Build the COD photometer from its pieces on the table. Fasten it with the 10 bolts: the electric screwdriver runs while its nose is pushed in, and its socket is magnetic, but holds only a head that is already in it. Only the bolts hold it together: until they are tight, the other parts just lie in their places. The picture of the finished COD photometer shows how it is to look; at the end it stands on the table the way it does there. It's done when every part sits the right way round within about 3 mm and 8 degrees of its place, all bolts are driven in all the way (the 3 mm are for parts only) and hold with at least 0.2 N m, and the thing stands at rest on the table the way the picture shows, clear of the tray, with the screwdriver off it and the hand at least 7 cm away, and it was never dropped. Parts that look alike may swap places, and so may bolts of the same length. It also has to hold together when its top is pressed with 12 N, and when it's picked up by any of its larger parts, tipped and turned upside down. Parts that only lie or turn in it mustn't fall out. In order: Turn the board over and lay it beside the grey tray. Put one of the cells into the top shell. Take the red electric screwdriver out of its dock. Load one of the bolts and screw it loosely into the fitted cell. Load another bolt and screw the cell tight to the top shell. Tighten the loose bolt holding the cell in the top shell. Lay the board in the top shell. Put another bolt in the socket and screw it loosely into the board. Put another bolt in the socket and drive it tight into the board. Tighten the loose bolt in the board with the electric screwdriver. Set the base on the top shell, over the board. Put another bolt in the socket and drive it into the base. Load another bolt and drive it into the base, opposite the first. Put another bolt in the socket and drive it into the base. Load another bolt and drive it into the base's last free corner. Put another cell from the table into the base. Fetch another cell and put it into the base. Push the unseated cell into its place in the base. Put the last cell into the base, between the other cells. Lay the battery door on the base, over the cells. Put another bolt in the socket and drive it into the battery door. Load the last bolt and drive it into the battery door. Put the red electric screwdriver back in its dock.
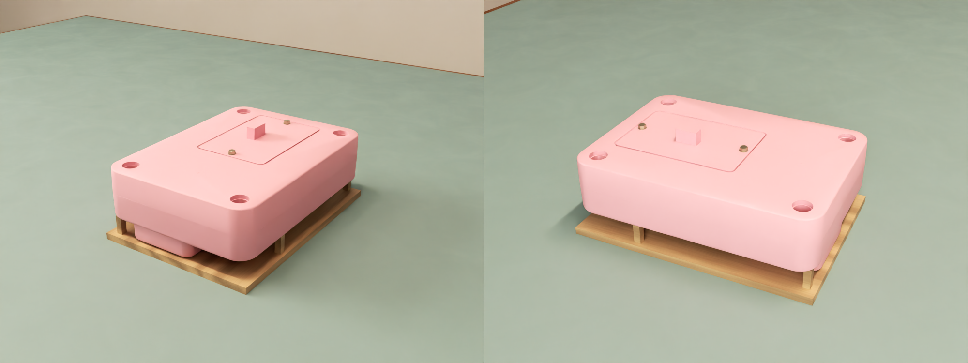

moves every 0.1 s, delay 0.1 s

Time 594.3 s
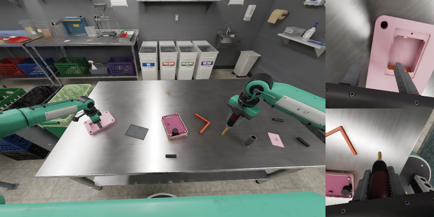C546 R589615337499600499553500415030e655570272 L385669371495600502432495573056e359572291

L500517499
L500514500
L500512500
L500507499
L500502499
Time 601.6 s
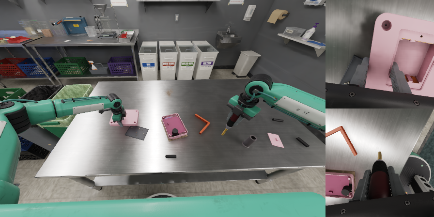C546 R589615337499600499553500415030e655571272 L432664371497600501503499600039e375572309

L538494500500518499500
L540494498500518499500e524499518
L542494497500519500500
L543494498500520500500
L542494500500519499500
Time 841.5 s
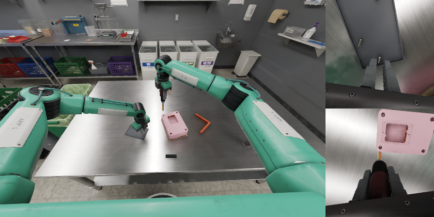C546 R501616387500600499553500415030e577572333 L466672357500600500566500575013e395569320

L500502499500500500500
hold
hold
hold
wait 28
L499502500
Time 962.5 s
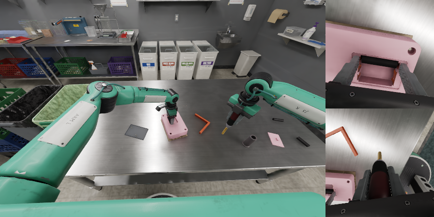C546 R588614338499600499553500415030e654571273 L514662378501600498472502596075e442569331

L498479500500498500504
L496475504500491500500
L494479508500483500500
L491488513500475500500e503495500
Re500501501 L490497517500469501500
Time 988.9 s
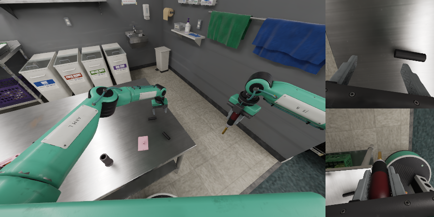C546 R588613338499600499553500415030e654571273 L490666397500600501402500480082e436573330

L466506482500500499500
L474508487
L483510493
L492513497e502508499
L497512499
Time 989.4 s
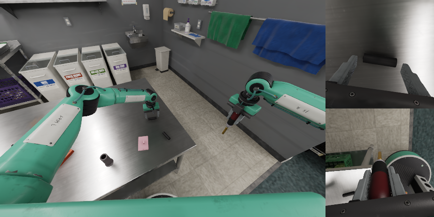C546 R589613338499600499553500415030e655571273 L479672391501600501402501480082e423573329

L500507499
L499502499
hold
L499498499500500500473
L499499499
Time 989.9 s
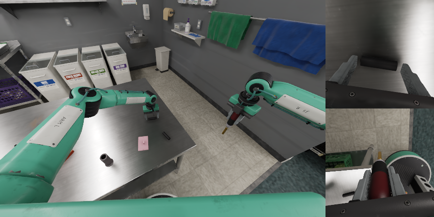C546 R589614338499600499553500415030e654571273 L479674392501600500402501480081e424574329

hold
hold
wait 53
L499498499
L499490498
L499479497
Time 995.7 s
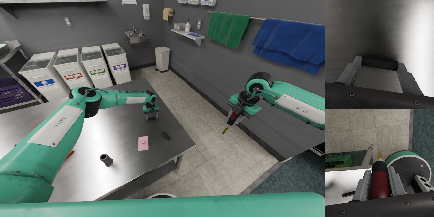C546 R589614338499600499553500415030e654571273 L479673391501600500402501480066e424573329

L503473497500505500500
L510474496500511500500
L518480494500518500500e510490502
L524485492500523500500
L526489491500525500500
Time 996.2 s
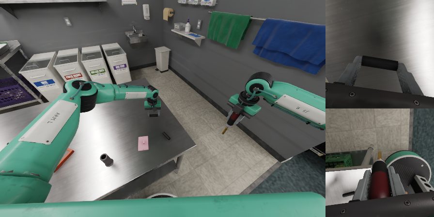C546 R589614338499600499553500415030e655571273 L486662389501600500400501504066e425566330

L525490491500525500500
L525491492500525500500
L526491493500525500500e520499502
Re499502502 L526490493501525500500
L526489493501525500500
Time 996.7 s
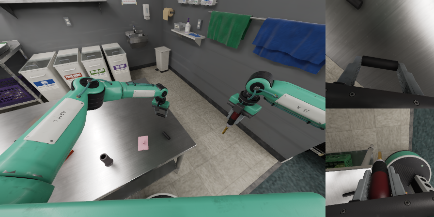C546 R589612338499600499553500415030e654570273 L500656386500600500412500548066e433563331

L526488493500525500500
L525492492500526500500
L525489493500526500500
L524488491500525500500
L523488492501524500500
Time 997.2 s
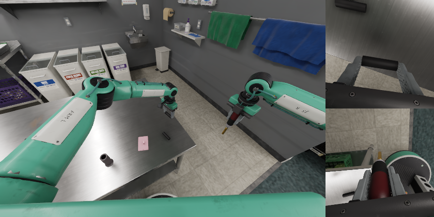C546 R589614338499600499553500415030e654571273 L513652382500600500443500582066e442564331

L522489494501523500500
L518492495500519500500
L514494496500514500500
L507496498500508500500
hold
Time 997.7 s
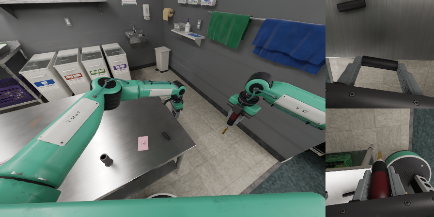C546 R588614338499600499553500415030e654571273 L522649381500600500471500596066e448565330

hold
hold
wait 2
B500501500
B498506502
B495515506
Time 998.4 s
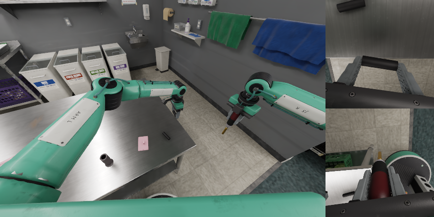C546 R588614338499600499553500415030e653571273 L522649380500600500471500596066e448565330

B491526510
B488536513
L496498498 B484545516
B482552519
B480558522
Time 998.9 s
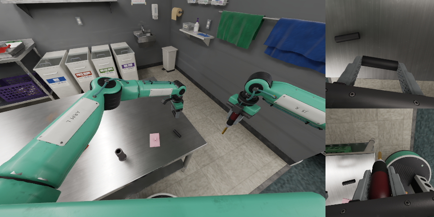C546 R588614338499600499553500415030e654571273 L522649380500600500471500596066e448564330

B478563523
B476566524
B477565524
B477564525
B478562524
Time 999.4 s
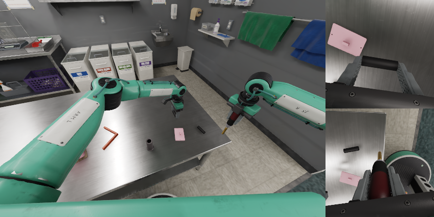C546 R589614338499600499553500415030e655571273 L522649381500600500471500596066e449565330

B480557521
B482551519
B485543516
B488534513
B492525509
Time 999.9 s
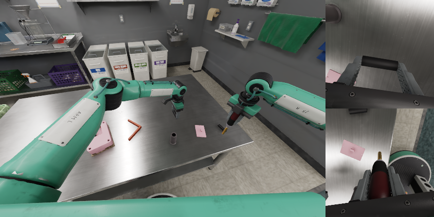C546 R589614338499600499553500415030e655571273 L523649381500600500471500596066e450565331

B495514505
B498507502
B499509503
B499518507
B497530510
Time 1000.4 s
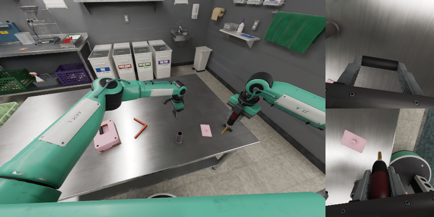C546 R588615338498600499553500415030e652571273 L521649380499600500471500596066e447565330

B495541514
B494550517
B494556519
B493562521
B492567523
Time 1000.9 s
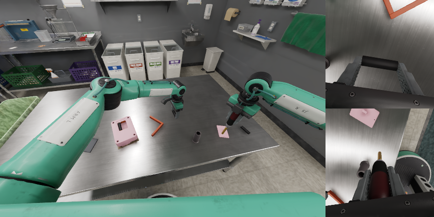C546 R588614338499600499553500415030e653571273 L522649380500600500471500596066e448565330

B491569524
B491570524
B492567524
B493564523
B493559521
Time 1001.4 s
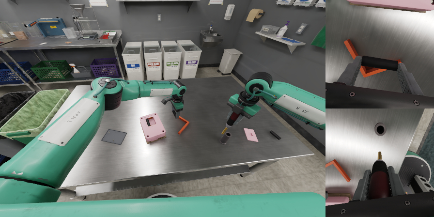C546 R589614338499600499553500415030e655571273 L523649381500600500471500596066e449565330

B494551517
B495543515
B496534512
B497524509
B499513504
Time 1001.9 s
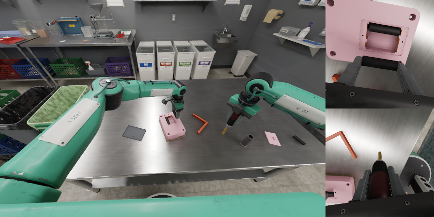C546 R589614338499600499553500415030e655571273 L523649381500600500471500596066e450565331

hold
hold
hold
hold
hold
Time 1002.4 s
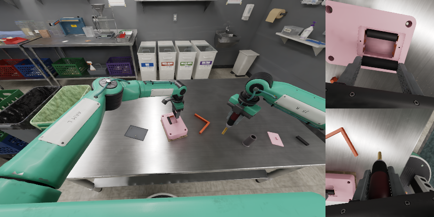C546 R588614338499600499553500415030e654571273 L522649380500600500471500596066e448565330

hold
hold
hold
hold
hold
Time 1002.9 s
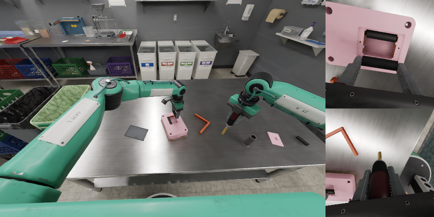C546 R588614338499600499553500415030e654571273 L522649380500600500471500596066e449565330

hold
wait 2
L499502498
L498509498
L498515497501499500500
L499516498
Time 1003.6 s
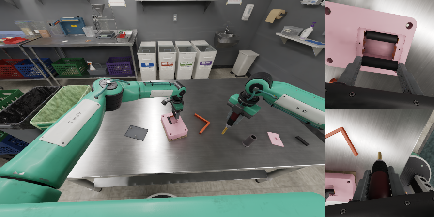C546 R588614338499600499553500415030e654571273 L522653380500600500470500595066e449567330

L500512498
hold
hold
hold
hold
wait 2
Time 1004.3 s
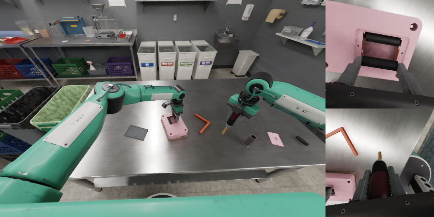C546 R588614338499600499553500415030e654571273 L522656380500600501470499595066e449569330

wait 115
L499501498499500500500
L499506498498501499500
L499509498
L499509498
L498508498500500500500
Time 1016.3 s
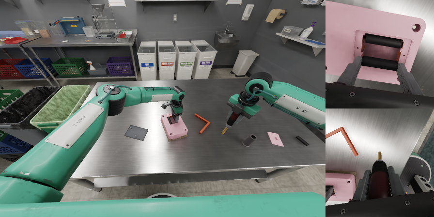C546 R588614338499600499553500415030e654571273 L522659380501600499471502596066e450572330

L498508498
L498506499
hold
L499500499500500500514
L499500499500500500509
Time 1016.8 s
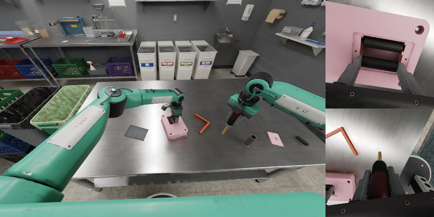C546 R588614338499600499553500415030e654571273 L522662380500600498471502596068e450574329

hold
hold
hold
hold
hold
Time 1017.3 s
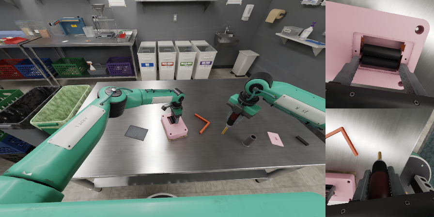C546 R588614338499600499553500415030e654571273 L522662380500600499471501596075e450574329

hold
hold
hold
hold
hold
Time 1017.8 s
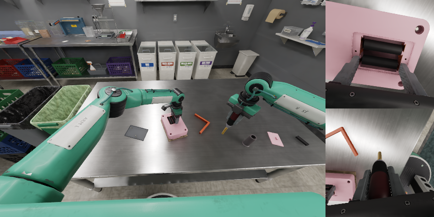C546 R588614338499600499553500415030e654571273 L522662380500600499471501596075e450574329

hold
hold
hold
hold
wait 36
L498493499
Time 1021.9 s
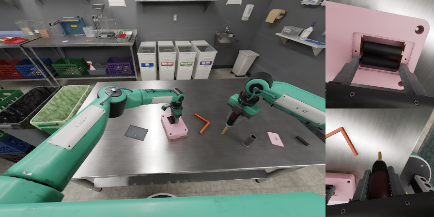C546 R588614338499600499553500415030e654571273 L522662380500600499471501596075e450574329

L498482499499500500460e499489502
Re499501501 L494478497500500500460
L487484494501499500460
L486496494502499500460
L489511495501500500466
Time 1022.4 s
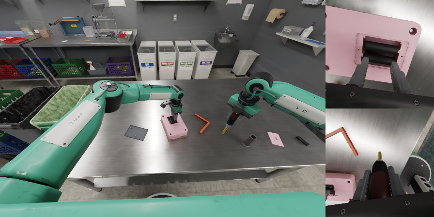C546 R588614338499600499553500415030e654572273 L518656379500600500470501595023e445567331

L495512498500500500500
hold
hold
hold
hold
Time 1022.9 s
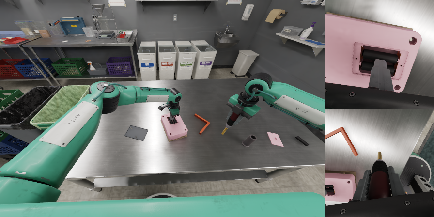C546 R588614338499600499553500415030e654572273 L517660378500600500470500595000e444569330

hold
hold
hold
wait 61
L499501499
L499504499
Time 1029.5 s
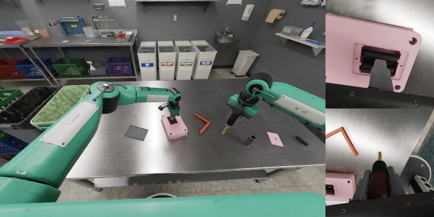C546 R588614338499600499553500415030e654572273 L517660378500600500470500595000e444569330

L500506498
L500507498
L498505498
L496502497
L494500497
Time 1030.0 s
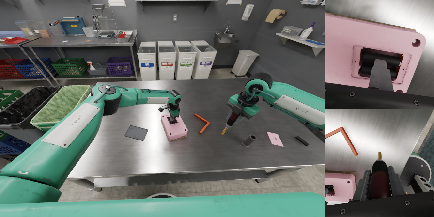C546 R588614338499600499553500415030e654572273 L517663378500600500470500595000e444571330

L493500497
L492500497
L492499497
L492499498
hold
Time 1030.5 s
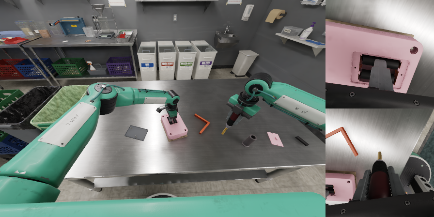C546 R588614338499600499553500415030e654572273 L513663377500600500470500595000e441571331

hold
L499497499
L499494499
L499490499
L499489498
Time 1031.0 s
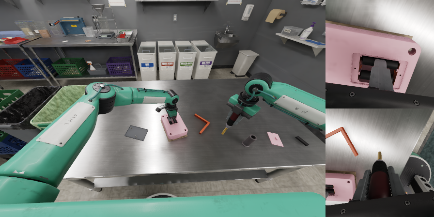C546 R588614338499600499553500415030e654572273 L513661377500600500470500595000e440569331

L499492498
hold
hold
hold
hold
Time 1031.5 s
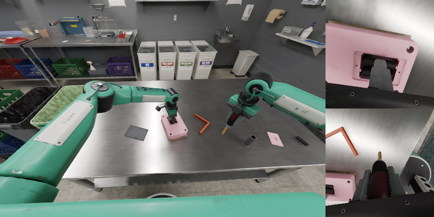C546 R589614338499600499553500415030e654572273 L513659377500600500470500595000e439569331

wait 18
L501499500
L506499501
L509499501
L510500502
L507500501
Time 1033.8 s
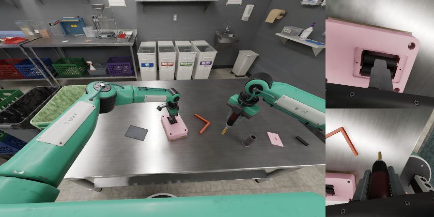C546 R589614338499600499553500415030e654572273 L516659377500600500470500595000e443570330

L503499500
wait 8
L499499499
hold
hold
hold
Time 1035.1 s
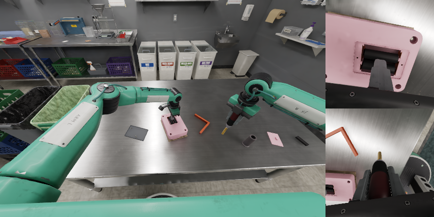C546 R588614338499600499553500415030e654572273 L518659378500600500470500595000e444570330

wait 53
L499502499
L499506499
L499508499
L499507500
L498504499
L495501497
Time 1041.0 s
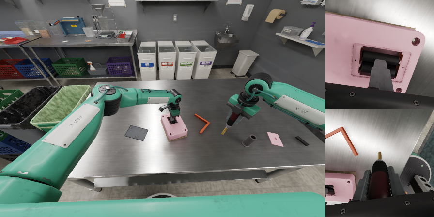C546 R588614338499600499553500415030e654572273 L518663378500600500470500595000e445573330

L493500496
L493500496
L493500497
L493500497
L493500497e498498501
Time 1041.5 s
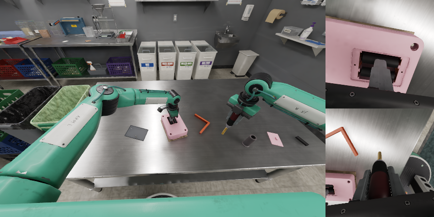C546 R588614338499600499553500415030e654572273 L515663377500600500470500595000e442572330

L493500497
hold
hold
hold
L499498499
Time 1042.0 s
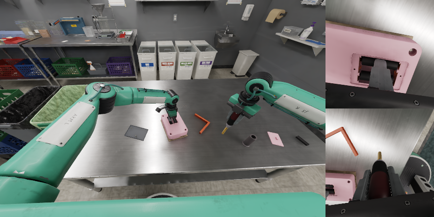C546 R589614338499600499553500415030e654571273 L513662377500600500470500595000e440570331

L499494499
L499489499
L499490499
L499494499
hold
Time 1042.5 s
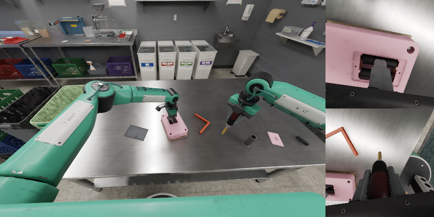C546 R588614338499600499553500415030e654571273 L513659377500600500470500595000e440568331

hold
hold
hold
hold
hold
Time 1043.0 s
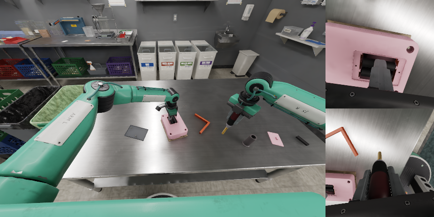C546 R589614338499600499553500415030e654571273 L513659377500600500470500595000e440568331

hold
hold
hold
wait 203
L499499498500500500514
L499497499500504500509
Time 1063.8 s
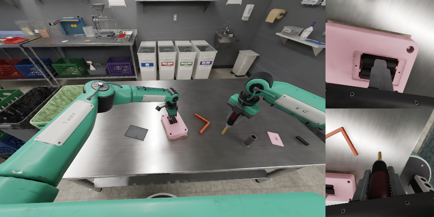C546 R588614338499600499553500415030e654571273 L513659377500600500470500595000e440568331

L498493499500510500529
L497493499501520500500
L496496498501529500534e499500500
L496500497500535500500
L495501497500537500521
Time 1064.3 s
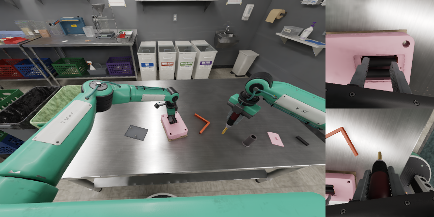C546 R588614338499600499553500415030e654571273 L512658377500600500503500600050e438568331

L495501497500537500500e498503500
L495500498500537500510
L495500497500537500500
L494500497500537500500e497502500
L495500498500536500500
